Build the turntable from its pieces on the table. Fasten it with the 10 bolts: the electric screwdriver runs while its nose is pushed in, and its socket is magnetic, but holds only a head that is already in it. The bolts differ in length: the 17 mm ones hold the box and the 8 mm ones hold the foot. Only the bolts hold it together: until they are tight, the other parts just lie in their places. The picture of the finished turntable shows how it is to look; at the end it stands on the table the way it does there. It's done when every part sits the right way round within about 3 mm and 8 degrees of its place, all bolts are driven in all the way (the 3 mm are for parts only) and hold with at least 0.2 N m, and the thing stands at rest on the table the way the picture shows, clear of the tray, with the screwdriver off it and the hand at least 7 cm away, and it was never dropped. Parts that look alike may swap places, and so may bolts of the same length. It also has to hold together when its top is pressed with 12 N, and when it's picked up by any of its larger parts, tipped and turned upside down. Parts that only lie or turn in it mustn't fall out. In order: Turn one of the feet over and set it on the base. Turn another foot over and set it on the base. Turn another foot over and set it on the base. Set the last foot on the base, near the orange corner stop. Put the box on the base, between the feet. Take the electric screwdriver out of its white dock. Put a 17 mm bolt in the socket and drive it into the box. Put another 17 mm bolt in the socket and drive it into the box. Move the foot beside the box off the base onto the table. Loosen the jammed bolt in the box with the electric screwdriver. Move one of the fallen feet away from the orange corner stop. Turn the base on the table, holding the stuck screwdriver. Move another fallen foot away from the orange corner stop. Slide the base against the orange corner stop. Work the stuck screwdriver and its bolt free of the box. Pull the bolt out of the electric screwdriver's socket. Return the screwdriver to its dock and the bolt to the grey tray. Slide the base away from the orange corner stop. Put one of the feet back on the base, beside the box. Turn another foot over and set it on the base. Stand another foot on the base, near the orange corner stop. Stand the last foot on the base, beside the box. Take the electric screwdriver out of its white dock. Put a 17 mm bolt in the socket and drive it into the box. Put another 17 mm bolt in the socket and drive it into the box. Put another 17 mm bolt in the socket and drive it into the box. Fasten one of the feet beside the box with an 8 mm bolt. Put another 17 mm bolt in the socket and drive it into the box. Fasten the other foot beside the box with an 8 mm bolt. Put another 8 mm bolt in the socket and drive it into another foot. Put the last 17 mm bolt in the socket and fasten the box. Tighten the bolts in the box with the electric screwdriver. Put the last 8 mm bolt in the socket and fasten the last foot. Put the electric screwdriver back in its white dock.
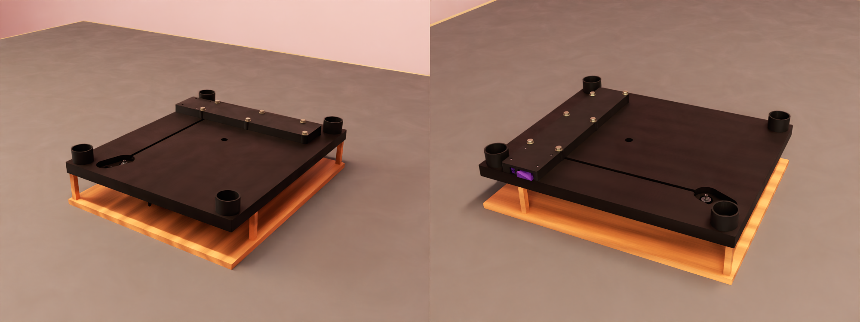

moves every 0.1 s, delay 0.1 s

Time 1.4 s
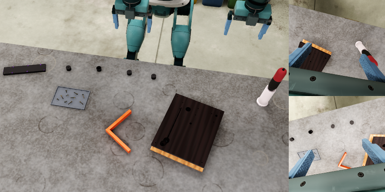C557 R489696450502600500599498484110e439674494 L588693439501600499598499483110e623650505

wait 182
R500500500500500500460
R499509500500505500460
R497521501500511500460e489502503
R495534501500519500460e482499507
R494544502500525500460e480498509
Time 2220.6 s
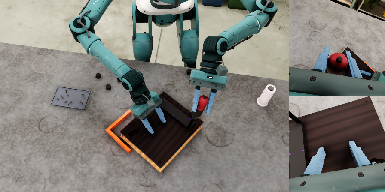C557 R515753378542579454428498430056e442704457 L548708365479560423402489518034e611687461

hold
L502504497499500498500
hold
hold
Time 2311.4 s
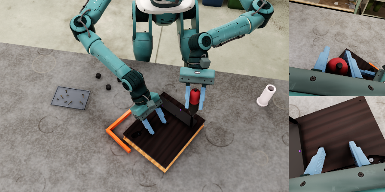C557 R515753377542578454428498431056e442703457 L543707369489553416402508518034e607687460

hold
hold
hold
hold
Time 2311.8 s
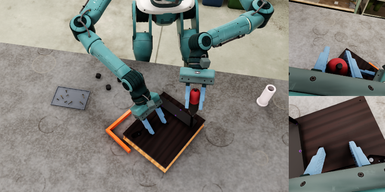C557 R515753377542578454428498431056e442703457 L542707369489553416402508518034e607687460

hold
hold
hold
hold
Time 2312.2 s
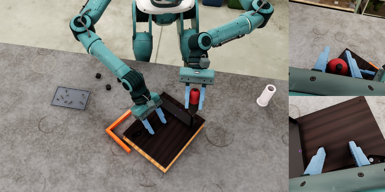C557 R515753377542578454428498431056e442703457 L542707369489553416402508518034e607687460

hold
hold
hold
hold
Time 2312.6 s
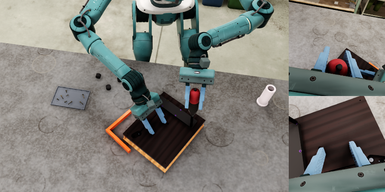C557 R515753377542578454428498431056e442703457 L542707369489553416402508518034e607687460

hold
hold
hold
hold
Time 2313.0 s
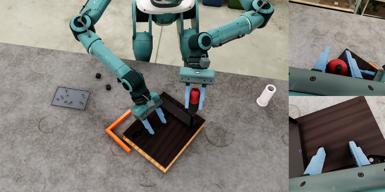C557 R515753377542578454428498431056e442703457 L542707369489553416402508518034e607687460

L497503499
L500502498502500501500
L502502497502500502500
L503503497
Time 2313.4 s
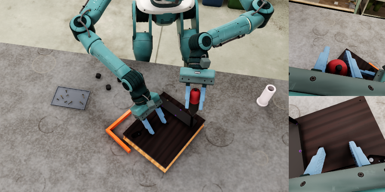C557 R515753377542578454428498431056e442703457 L543707368488553416402507518034e608687460

L501502497502500500500
L500502498502500500516
L500503498
hold
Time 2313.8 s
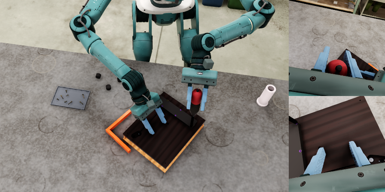C557 R515753377542578454428498431056e442703457 L544707368487554417402505518042e608688460

hold
hold
hold
hold
